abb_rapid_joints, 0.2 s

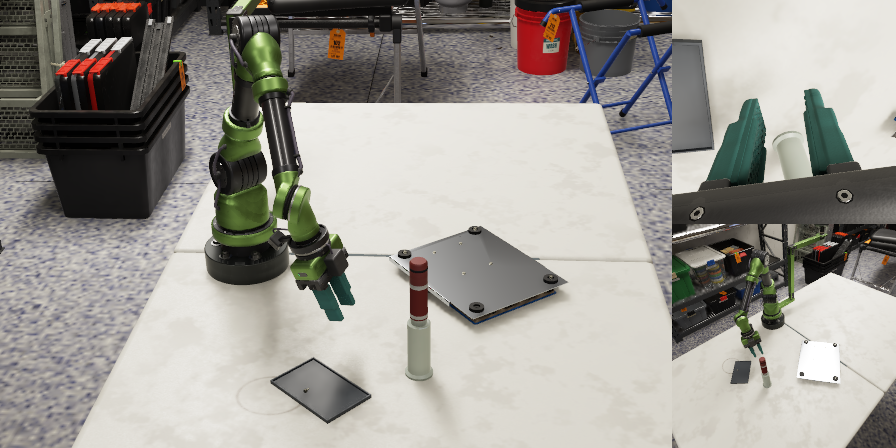R joints 45 17 -20 121 22 51 -79, 226 -291 92, 32 7 -95, 39 90 19, 31. Camera 422 -1718 1019, -12 87 -47, 99 11 -4
MoveAbsJ [44.5,16.7,-20.2,121.4,21.9,51.4,-78.9], vmax, fine, tool0;
g_MoveTo 31.4;

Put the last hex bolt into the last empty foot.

MoveAbsJ [45.2,16.7,-20.2,120.8,18.0,50.1,-84.1], vmax, fine, tool0;
